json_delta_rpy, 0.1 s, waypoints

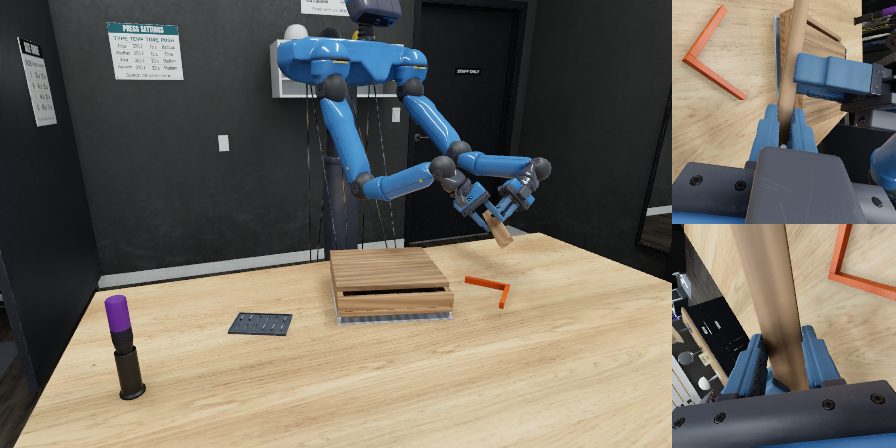R 668 -78 966, 56 44 -70, -55 -43 -71, 38. L 653 -17 971, -10 -81 -58, -55 -44 71, 15. Base. Camera 1236 -1161 1317, -73 61 -30, 64 77 -1

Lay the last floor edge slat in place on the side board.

{"right": {"position": {"x": -1.3, "y": -0.5, "z": 1.5}, "rotation": {"roll": -0.3, "pitch": 0.2, "yaw": 0.4}, "grip": 0.29}, "left": {"position": {"x": 0.3, "y": 0.8, "z": 1.2}, "rotation": {"roll": -0.1, "pitch": -0.4, "yaw": -0.2}, "grip": 0.01}, "base": {"forward": 0.0, "left": 0.4, "turn_left": 0.0}}
